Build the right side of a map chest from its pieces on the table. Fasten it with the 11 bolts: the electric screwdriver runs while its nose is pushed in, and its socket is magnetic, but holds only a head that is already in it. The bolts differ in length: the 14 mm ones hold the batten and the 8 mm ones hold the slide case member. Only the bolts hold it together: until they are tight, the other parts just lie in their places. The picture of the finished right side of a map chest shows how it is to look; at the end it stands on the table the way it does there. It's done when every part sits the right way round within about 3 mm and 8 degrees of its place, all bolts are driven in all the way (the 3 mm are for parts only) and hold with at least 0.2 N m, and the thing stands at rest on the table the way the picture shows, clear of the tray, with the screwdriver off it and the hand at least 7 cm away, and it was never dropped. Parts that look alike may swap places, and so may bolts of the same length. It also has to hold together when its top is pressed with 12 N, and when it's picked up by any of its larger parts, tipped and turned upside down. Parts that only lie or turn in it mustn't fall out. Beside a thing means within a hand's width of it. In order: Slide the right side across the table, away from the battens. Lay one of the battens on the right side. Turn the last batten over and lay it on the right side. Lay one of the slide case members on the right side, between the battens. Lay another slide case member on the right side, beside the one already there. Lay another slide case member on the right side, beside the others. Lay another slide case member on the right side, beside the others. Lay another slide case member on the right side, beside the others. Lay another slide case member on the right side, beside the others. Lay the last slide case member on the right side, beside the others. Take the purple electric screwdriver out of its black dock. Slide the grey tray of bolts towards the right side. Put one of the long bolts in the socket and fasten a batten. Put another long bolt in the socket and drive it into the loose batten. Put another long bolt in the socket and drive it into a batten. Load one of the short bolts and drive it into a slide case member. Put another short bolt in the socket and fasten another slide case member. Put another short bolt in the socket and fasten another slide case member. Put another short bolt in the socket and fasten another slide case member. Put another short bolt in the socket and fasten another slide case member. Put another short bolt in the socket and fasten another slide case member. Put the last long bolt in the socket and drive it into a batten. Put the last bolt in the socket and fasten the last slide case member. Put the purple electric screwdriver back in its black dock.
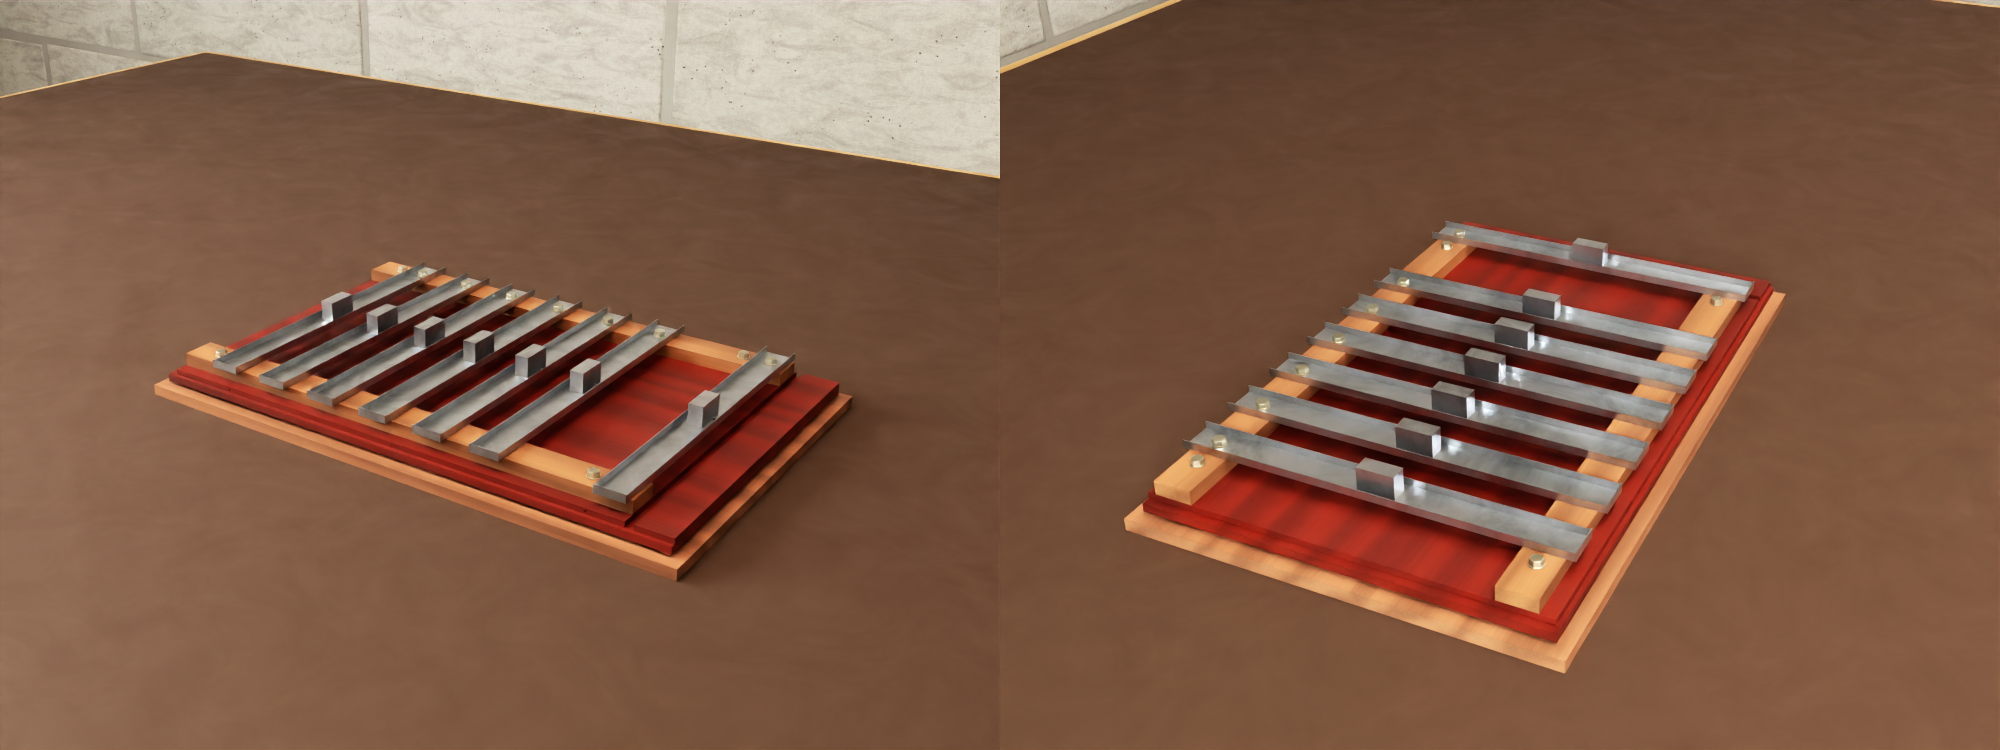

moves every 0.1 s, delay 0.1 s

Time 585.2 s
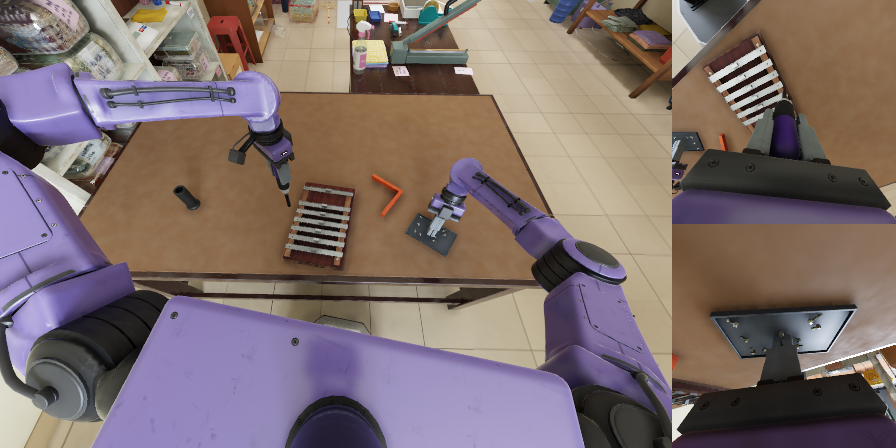C562 R580673336479588458589500455002e604597281 L464618351499600500432499573031e399542304

hold
hold
hold
hold
R500501499
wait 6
L501499500
R501499500 L504500501500497498500
R500496500500501499500 L508500502499492496500
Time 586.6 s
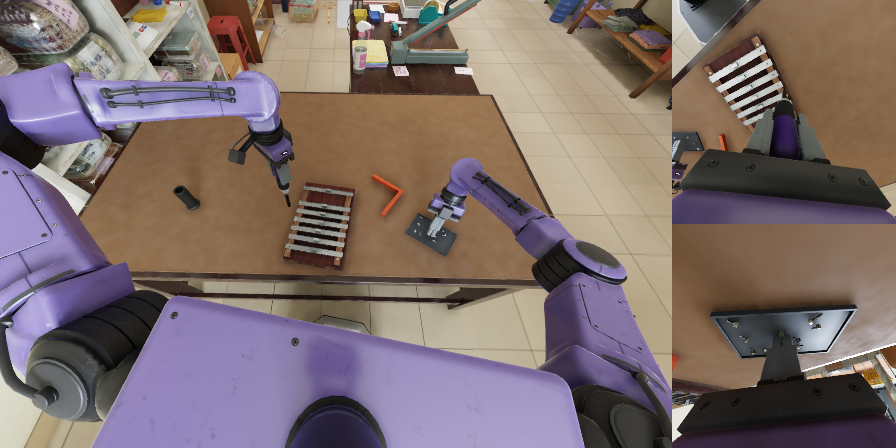C562 R580673336479588458589500455002e605597281 L464618351499600500432499573031e399542303

R498493501500505497500 L515501503497485492500
R495490502499511495500 L523503504496478488500
R491490503498520491500 L531507505493472484500
R488492503497529488500 L537511507491466481500
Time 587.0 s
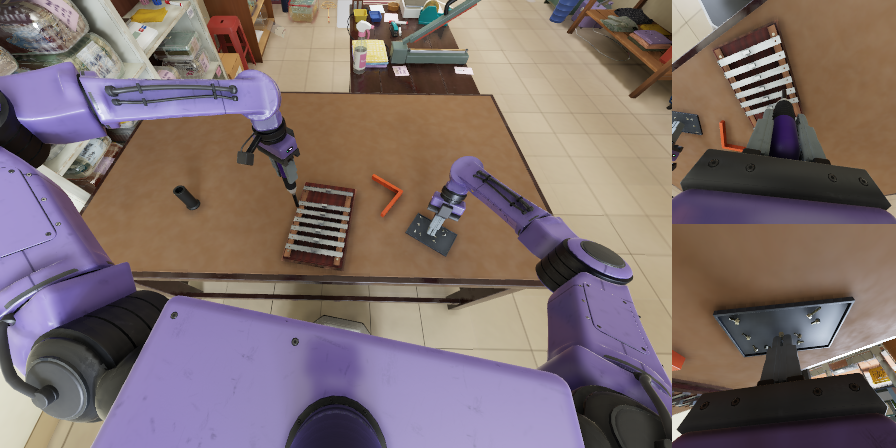C562 R579671336479589459586497449002e605596281 L470619352509600498420508560031e400542304

R485495504496537484500e503493500 L541514508488464479500e506515512
R483497505495543482500 L542516509485462479500
R480498505494547482500 L542516509482463480500
R479499506494548482500e499493503 L541516508480464481500
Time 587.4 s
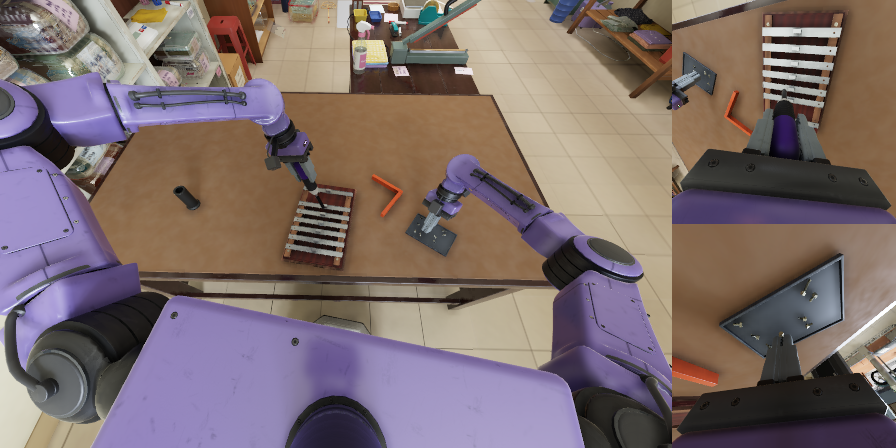C562 R575670338479591464557481420002e606593281 L482624355532594493408533522031e402546308

R479499506494549483500 L541518507479466482500
R480499506494549483500 L540519506479469483500
R481499507494550484500e498492504 L535520505482475486500
R481499507494550485500 L529519504486481489500
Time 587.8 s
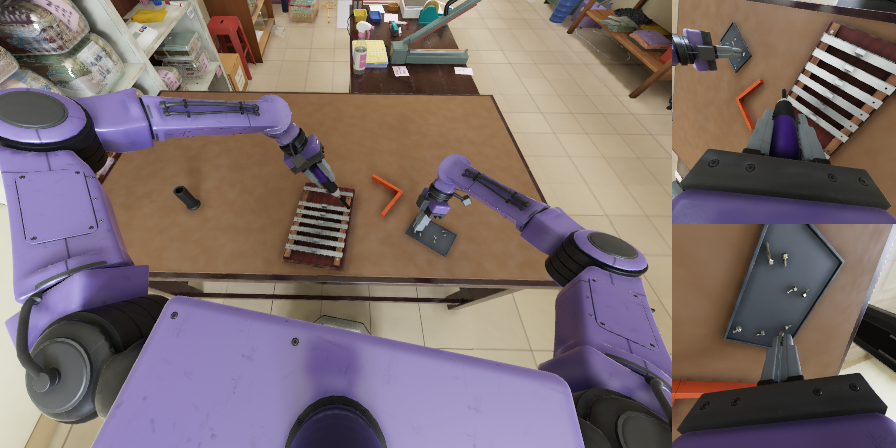C562 R568669340479593469502469405002e606591282 L495630357553584488416550479031e406552313

R480499506494550486500 L520515503491489493500e508519508
R480499505495550486500 L512510501495494496500
R479499504494550487500 L506505500
R479499505494551488500e497491505
